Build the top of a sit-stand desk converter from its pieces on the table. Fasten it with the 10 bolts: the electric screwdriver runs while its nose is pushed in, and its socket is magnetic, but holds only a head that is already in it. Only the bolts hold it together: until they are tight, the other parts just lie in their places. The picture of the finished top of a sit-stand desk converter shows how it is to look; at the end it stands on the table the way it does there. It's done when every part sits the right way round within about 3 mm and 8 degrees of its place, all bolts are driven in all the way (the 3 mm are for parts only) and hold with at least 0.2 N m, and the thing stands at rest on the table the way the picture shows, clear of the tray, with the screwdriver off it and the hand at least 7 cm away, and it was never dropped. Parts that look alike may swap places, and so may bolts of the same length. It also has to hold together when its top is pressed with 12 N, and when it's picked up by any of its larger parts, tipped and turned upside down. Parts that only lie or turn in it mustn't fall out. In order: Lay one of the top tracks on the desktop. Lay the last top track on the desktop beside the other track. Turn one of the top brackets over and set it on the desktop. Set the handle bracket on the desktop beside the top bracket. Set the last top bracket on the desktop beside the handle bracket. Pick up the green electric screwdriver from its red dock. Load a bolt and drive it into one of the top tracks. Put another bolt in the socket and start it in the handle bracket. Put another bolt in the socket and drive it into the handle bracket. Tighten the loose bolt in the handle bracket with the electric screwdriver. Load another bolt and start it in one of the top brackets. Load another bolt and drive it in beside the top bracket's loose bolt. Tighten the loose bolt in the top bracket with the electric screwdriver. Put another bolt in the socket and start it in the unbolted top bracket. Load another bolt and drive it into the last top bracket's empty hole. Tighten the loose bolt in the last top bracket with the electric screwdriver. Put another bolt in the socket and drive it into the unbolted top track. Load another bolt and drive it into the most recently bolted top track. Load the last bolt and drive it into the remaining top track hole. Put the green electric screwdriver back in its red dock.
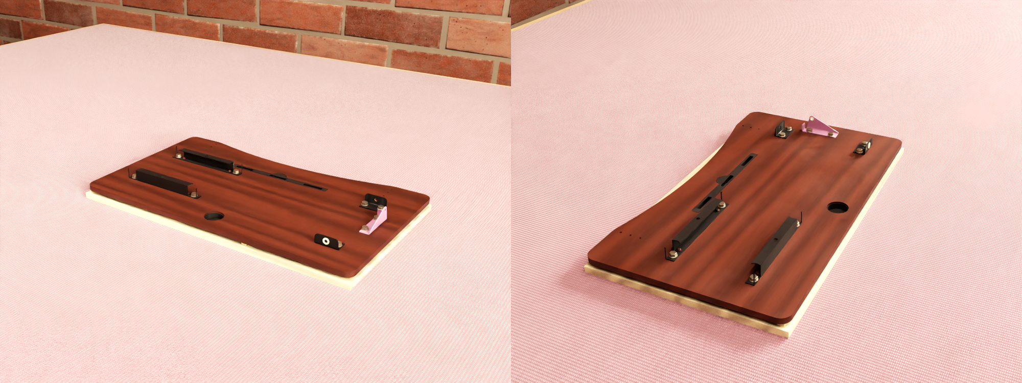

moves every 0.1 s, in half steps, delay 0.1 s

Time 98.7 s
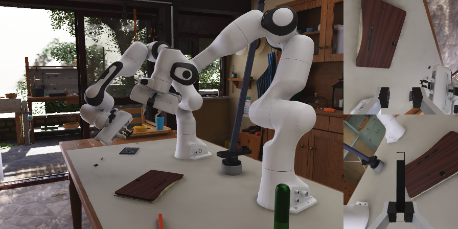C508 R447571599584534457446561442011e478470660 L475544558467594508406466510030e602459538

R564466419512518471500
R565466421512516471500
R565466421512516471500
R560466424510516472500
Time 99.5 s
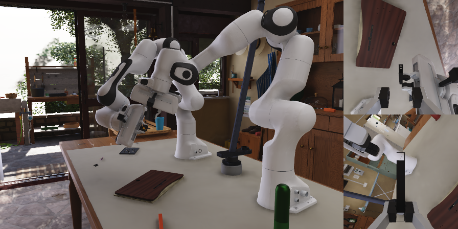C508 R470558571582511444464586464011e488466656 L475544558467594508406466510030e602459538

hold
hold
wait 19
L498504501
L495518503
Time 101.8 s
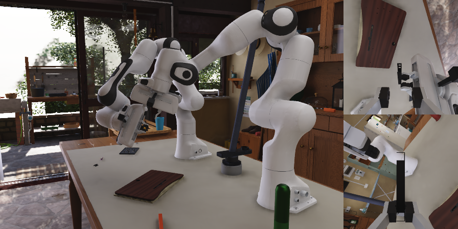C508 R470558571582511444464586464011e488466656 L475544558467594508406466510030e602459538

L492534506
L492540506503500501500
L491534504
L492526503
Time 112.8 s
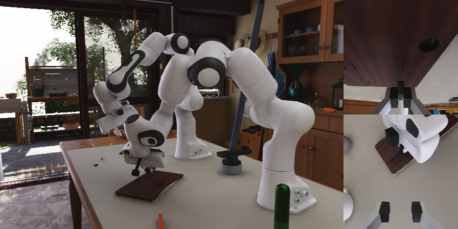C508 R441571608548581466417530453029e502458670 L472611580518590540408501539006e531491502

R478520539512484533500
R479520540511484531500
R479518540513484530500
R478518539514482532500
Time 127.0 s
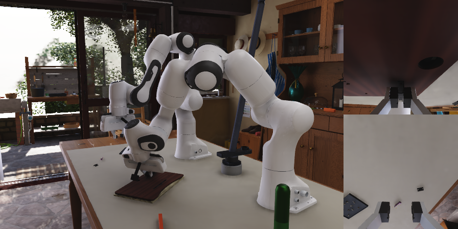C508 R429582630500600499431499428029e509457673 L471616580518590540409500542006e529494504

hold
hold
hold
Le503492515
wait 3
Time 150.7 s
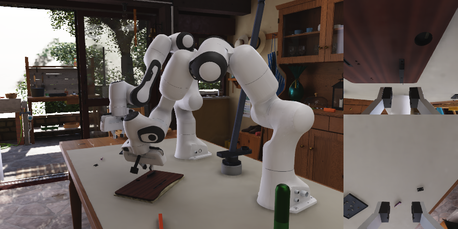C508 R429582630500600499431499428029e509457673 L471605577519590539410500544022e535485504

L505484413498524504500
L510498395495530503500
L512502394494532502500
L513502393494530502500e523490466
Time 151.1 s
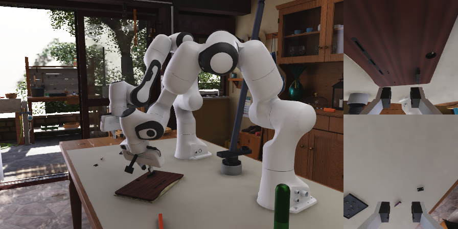C508 R429582630500600499431499428029e509457673 L472603557523592532421498561025e541481498

L512504391496530501500
L512502391496532501500
R500500500 L513504393496532501500
L513502393496532501500
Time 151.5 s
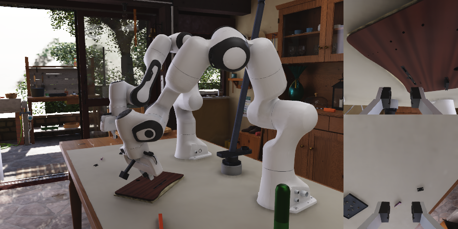C508 R429582630500600499431499428029e509457673 L475603537528593525435499576025e545479492

L512502394496532498500
L513502396496530498500
L513504396496530498500e515500476
L511500397496532498500
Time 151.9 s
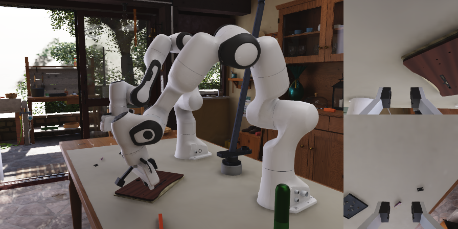C508 R429582630500600499431499428029e509457673 L478604511533593514458501591025e550478486

L512500394498532497500
L512502394498530497500
L511502397498530497500
L509500398497530495500
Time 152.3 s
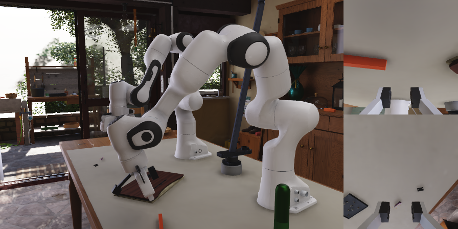C508 R429582630500600499431499428029e509457673 L481604488537593505481503598025e552479482

L510500395498530494500e507510474
L512502394498530494500
L512502394498530494500
L511500397500530493500
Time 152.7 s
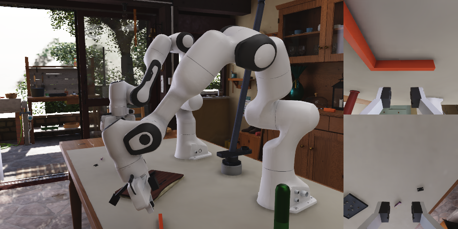C508 R429582630500600499431499428029e509457673 L484604466541591495504503600025e554481477

L510500395499530491500
L510502395499530491500e501520473
L508502396499530491500
L511506397499528491500
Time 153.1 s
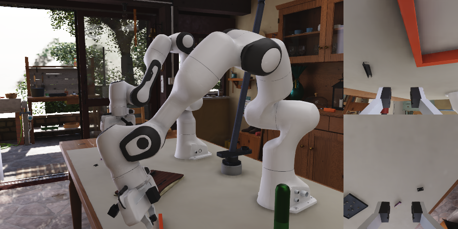C508 R429582630500600499431499428029e509457673 L486605443545588486527501596025e554485471

R500500500 L512508406499528491500
L516518430500520493500
L517528460
L510524486499502498500
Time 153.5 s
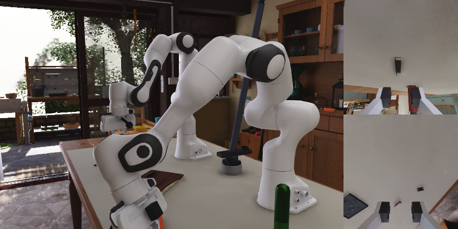C508 R429582630500600499431499428029e509457673 L489608427547586480541499591025e554489467

L505510497
L499500503498502501500
hold
hold
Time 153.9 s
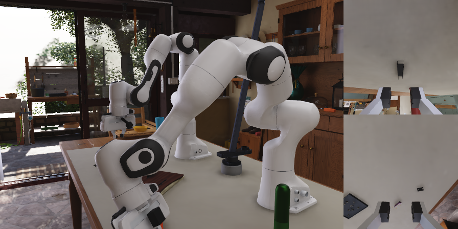C508 R429582630500600499431499428029e509457673 L490610427547586479542499591025e554489467

R500500500
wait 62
L503506498
L513522494
L521534491
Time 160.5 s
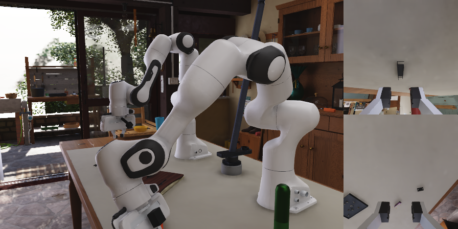C508 R429582630500600499431499428029e509457673 L491611426547586479541500591025e554490466

L523538487500502500500
L518530491e506512484
L511520495
L506510498
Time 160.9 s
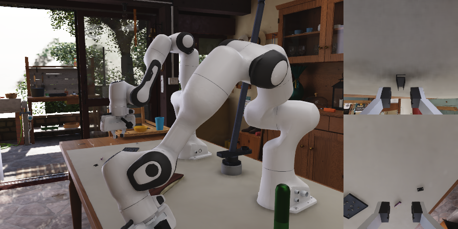C508 R429582630500600499431499428029e509457673 L495618425547586479542499591025e554493463

L502504499
L502504499
hold
L500502500
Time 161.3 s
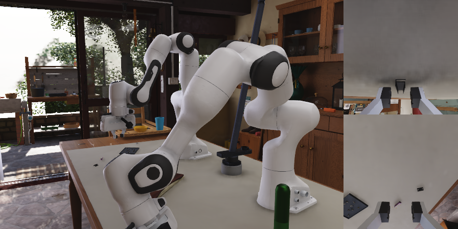C508 R429582630500600499431499428029e509457673 L495619424547586479542500591025e554493463

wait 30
L500500500500500500474
hold
hold
hold
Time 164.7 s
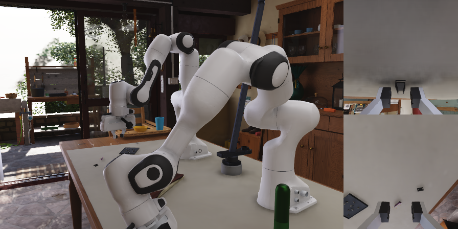C508 R429582630500600499431499428029e509457673 L495619424547586479542500591014e554493463

hold
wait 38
R501500497499500498504 L500498500
R507494486497506492500 L499476503
R515488471493512483500 L498452508499496503500
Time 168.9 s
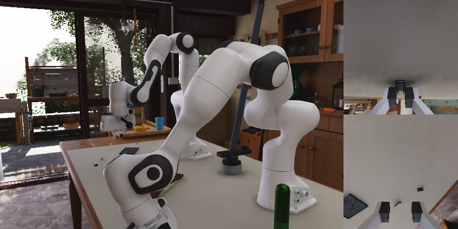C508 R429582630501600499430500428031e508457673 L495619424547586479542499591011e555492463

R522482457489516476497 L495440529498488511500
R526480449487518473500 L495446554497478517500
R527478446488518472500 L490454569496472519500
R528478448490518471500 L490462572496470519500
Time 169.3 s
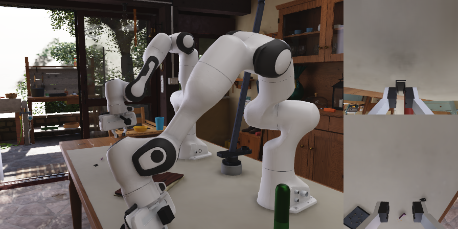C508 R434578621517598490423508437030e508457672 L494607433541589481531506595011e560481471

R528478448491518468500 L491466573498470518500
R526480449491518468500 L491466573498470518500
R525480447491516468500 L491468573499468520500
R525478447491516468500 L491468573500468519500
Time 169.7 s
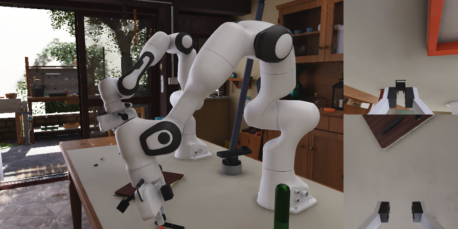C508 R440573609537591481418522447030e504458669 L492599448532594486508512599011e564473480

R526478449492516467500 L491466573502468518500
R526478449494516466500 L491466573502468518500e526470543
R526478449496516464500 L491466573502468518500
R526478449497514466500 L492468575504468517500
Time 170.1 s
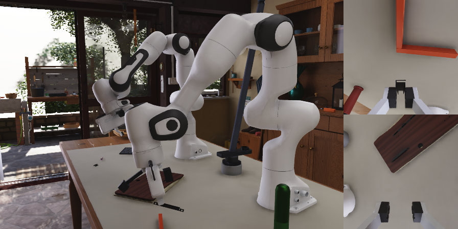C508 R445568598555579472420540456030e499460666 L490592464521598493482511598011e569466490

R525478447497514466500 L489466574504468517500
R525478447496514464500 L489466574505466516500
R525478450496512464500 L489466574505466516500
R525478450499510465500 L489466574507468514500
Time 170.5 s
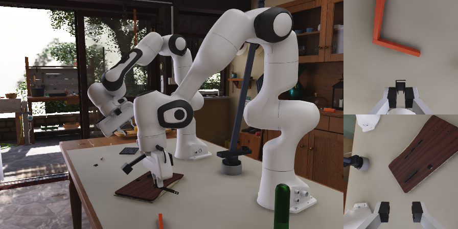C508 R451564587570562464428559463030e494462662 L488585480510600499457505590011e574461503

R525478447500510464500 L489466574507468514500
R525478447500510464500 L489466574508468512500
R524478449499510462500 L491464573508468512500
R526478449499508462500 L491462573510468512500
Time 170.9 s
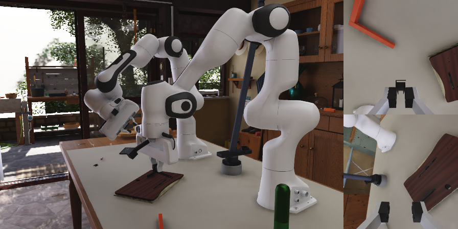C508 R456559576581543459444576468030e488465657 L486578495499600505436495577011e579458518

R531482449500506467500 L488462573510468512500
R538486449501506468500 L491464573512468511500
R542494458500504478500 L491464573512468511500
R541502471 L491464573514468510500e539506551
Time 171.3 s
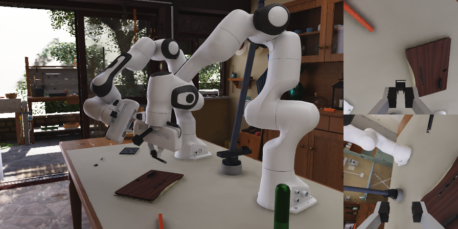C508 R463555565587522455462588471030e485468653 L484570511487599511420483557011e588458531

R526504485 L490466572515468509500
L490466572515470509500
R498502501500502500500 L491466573515470509500
L491464573515470509500
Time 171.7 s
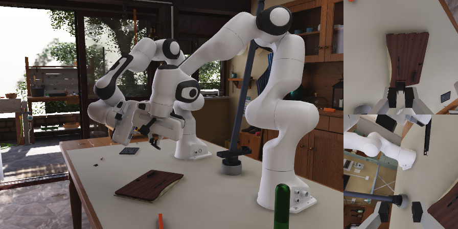C508 R468556562587521455463588471030e486468652 L481562527477596517410472534011e595459540

L491464573517470508500
L490466569517472508500
L491472556513478506500
L496480541512484504500
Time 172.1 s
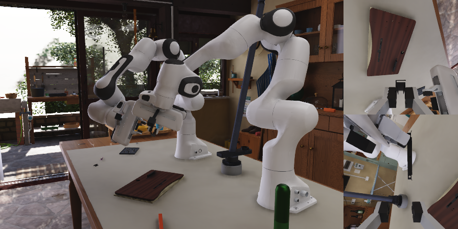C508 R468556562587521455463588471030e486468652 L479555542467592522407464509011e602461544

L498490523
hold
L497500499500500500500
L499500498
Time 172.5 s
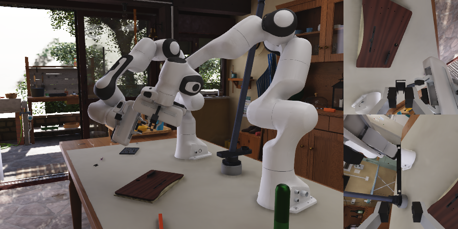C508 R468556562587521455463588471030e486468652 L479553546464590524407463503011e603461545

hold
hold
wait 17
R505500497
R518502491
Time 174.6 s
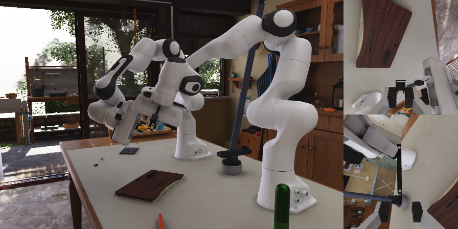C508 R468556562587521454463588471030e486468652 L478553546464590524407463503011e603461545

R529504486498500501500
R531504485
R526504485498500501500
R523504487
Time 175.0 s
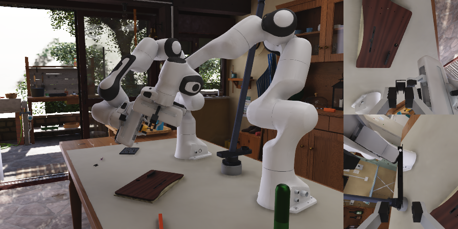C508 R474557559587521454463588470030e488468651 L478553546464590524407463503011e603461545

R518504491
hold
hold
hold
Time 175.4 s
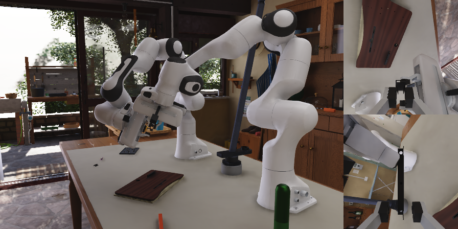C508 R476557558587521454463588470030e488467651 L478553546464590524407463503011e603461545

hold
hold
hold
hold
R502500499
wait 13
R500500500500500500497
hold
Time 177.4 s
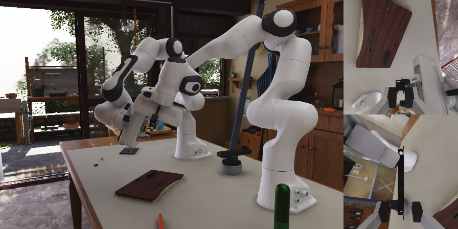C508 R477557558587521454463588470030e488467651 L478553546464590524407463503011e603461545

hold
R500500500500500500497
hold
R500500500500500500497
